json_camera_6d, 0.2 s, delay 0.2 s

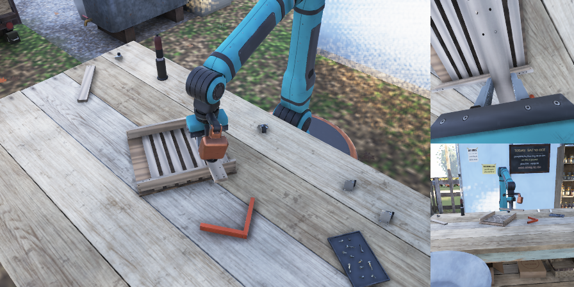R -21 13 1132, 2 73 68, 95 -21 21, 37. Base. Camera 889, -1 -73 -68
{"arm": {"position": [-0.021, 0.013, 1.132], "rotation": [-0.300, -0.643, 0.704, 0.954, -0.214, 0.210], "gripper": 0.037}, "base": [0.000, 0.000, 0.000]}

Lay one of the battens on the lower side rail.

{"arm": {"position": [-0.006, -0.040, 1.213], "rotation": [-0.299, -0.643, 0.705, 0.954, -0.214, 0.210], "gripper": 0.000}, "base": [0.000, 0.000, 0.000]}
